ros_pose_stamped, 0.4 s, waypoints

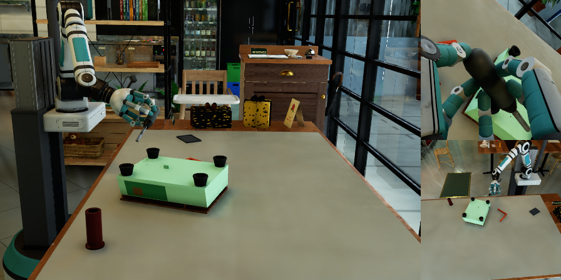R 487 -467 223, 91 -12 -39, -23 -94 -26, 54, tips 0 -50 145, 20 -6 146, 17 22 145, -23 15 143, -20 -9 145. Base. Camera 712 -2054 573, -1 96 -27, 100 1 2
pose: {position: {x: 0.4870, y: -0.4674, z: 0.2231}, orientation: {x: -0.816, y: 0.172, z: -0.551, w: 0.043}}
gripper: {position: 0.0538}
thumb: {thumb_x: 0.0000, thumb_y: -0.0500, thumb_z: 0.1446}
index: {index_x: 0.0196, index_y: -0.0056, index_z: 0.1456}
middle: {middle_x: 0.0172, middle_y: 0.0217, middle_z: 0.1445}
ring: {ring_x: -0.0227, ring_y: 0.0147, ring_z: 0.1429}
little: {little_x: -0.0198, little_y: -0.0086, little_z: 0.1446}
base: {forward: 0.0000, left: 0.0000, turn_left: 0.000}

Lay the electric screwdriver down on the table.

pose: {position: {x: 0.4835, y: -0.4445, z: 0.1990}, orientation: {x: -0.875, y: -0.038, z: -0.482, w: -0.027}}
gripper: {position: 0.0392}
thumb: {thumb_x: -0.0010, thumb_y: -0.0260, thumb_z: 0.1370}
index: {index_x: -0.0241, index_y: -0.0083, index_z: 0.1099}
middle: {middle_x: -0.0175, middle_y: 0.0047, middle_z: 0.1186}
ring: {ring_x: 0.0167, ring_y: 0.0099, ring_z: 0.1238}
little: {little_x: 0.0223, little_y: -0.0064, little_z: 0.1115}
base: {forward: 0.0000, left: -0.0001, turn_left: 0.000}
